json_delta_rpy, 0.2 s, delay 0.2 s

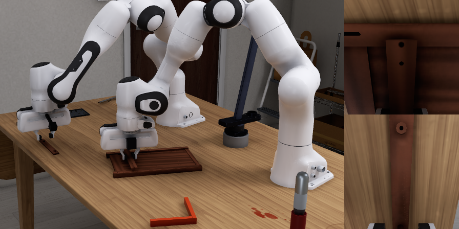R 637 -380 38, -1 0 -100, 100 -4 -1, 34. L 457 -43 33, 0 -1 -100, -94 35 0, 20. Camera 1359 1529 774, -54 -78 -31, -83 56 2

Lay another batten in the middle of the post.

{"right": {"position": {"x": -0.2, "y": -1.4, "z": -5.4}, "rotation": {"roll": -0.1, "pitch": -0.2, "yaw": -0.2}}, "left": {"position": {"x": 0.3, "y": -0.3, "z": -1.2}, "rotation": {"roll": 0.0, "pitch": 0.2, "yaw": 0.2}, "grip": 0.00}}
